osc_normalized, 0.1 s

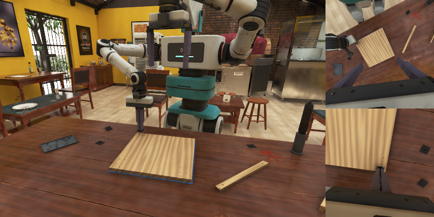R 363 -138 54, 0 0 -100, 31 -95 0, 3. L 468 75 392, 1 0 -100, 0 100 0, 128. Base. Camera 1046 389 440, -82 -47 -31, -50 87 1

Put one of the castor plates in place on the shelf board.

[0.012, 0.004, -0.006, 0.000, 0.000, 0.000, 1.00, 0.000, 0.000, 0.000, 0.000, 0.000, 0.000, -1.00, 0.000, 0.000, 0.000]
